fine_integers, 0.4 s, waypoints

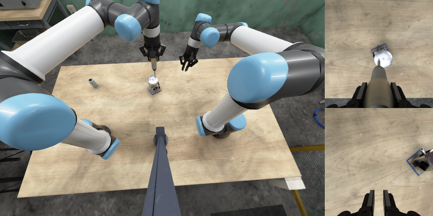R 458 -197 191, -29 21 -93, 23 96 15, 14. L 416 13 334, 1 0 -100, 0 100 0, 37. Camera -103 -4 839, 38 -2 -92, -6 -100 0
45763,-19750,19127,-2959,-27982,-2664,1400,41587,1316,33367,15,31297,61,3721

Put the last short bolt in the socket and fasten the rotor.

44032,-20594,19159,-456,-30970,-441,1400,41607,1304,33500,19,31287,63,2780
